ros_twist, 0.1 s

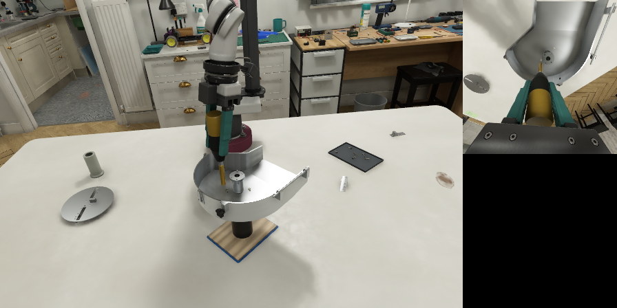R 456 -6 277, 13 -17 -98, 78 63 0, 36. Camera 993 50 613, -83 -4 -56, 1 100 -9

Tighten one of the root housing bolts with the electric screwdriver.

twist: {linear: {x: -0.001, y: 0.007, z: -0.015}, angular: {x: 0.00, y: 0.00, z: 0.00}}
gripper: {position: 0.026}
